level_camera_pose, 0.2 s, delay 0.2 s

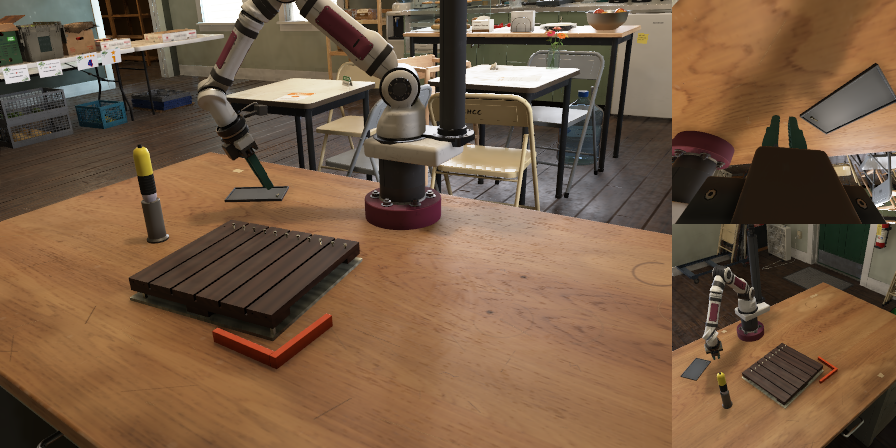R -195 438 1330, 36 91 20, -49 0 87, 12. Camera 506, -3 38 92, 100 7 0
R451609582536591520451500587012

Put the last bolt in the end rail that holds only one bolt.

R453612590536585538428499569012
